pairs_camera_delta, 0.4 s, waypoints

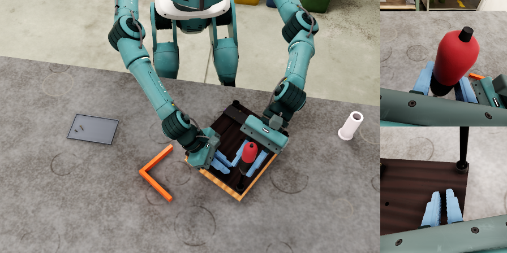R 104 117 1117, 67 58 46, -33 79 -51, 11. L 132 102 962, -55 83 6, -78 -53 33, 34. Base. Camera 1830, 0 -54 -84

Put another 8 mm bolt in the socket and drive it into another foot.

R: position x=+1 y=+4 z=+6 rotation rx=-0.1 ry=+0.1 rz=+0.0 | L: position x=+0 y=+3 z=+4 rotation rx=+0.2 ry=+0.0 rz=-0.4 grip=-24 | base forward=+0 left=+0 turn_left=+0.0
